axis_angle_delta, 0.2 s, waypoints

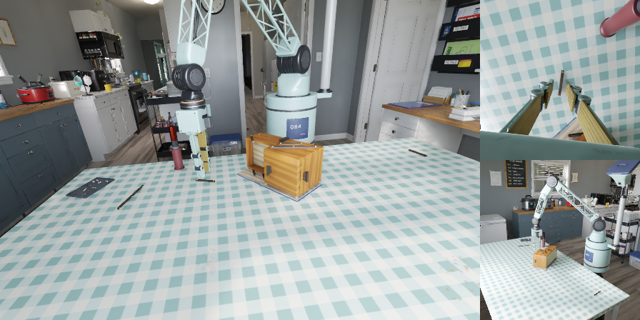R 510 -510 58, 0 1 -100, -94 34 1, 37. Base. Camera 1327 -423 430, -92 7 -39, 10 99 -6

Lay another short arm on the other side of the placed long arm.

position: 0.0 0.1 -0.4; rotation: -0.96 -0.28 0.10 0.8
base: 0.0 0.0 0.0
